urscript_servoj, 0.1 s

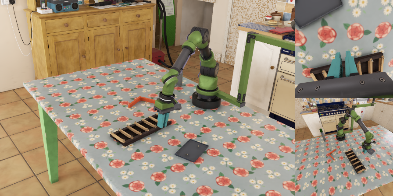R joints -24 36 -2 86 -22 62 93, 470 174 93, 11 -5 -99, 99 10 10, 13. Camera 1245 1129 814, -53 -73 -43, -82 58 2
servoj([-0.4120, 0.6322, -0.0284, 1.4963, -0.3793, 1.0902, 1.6182])
rq_move(219)

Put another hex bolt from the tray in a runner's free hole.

servoj([-0.6092, 0.7443, -0.0918, 1.3374, -0.5470, 1.2556, 1.7040])
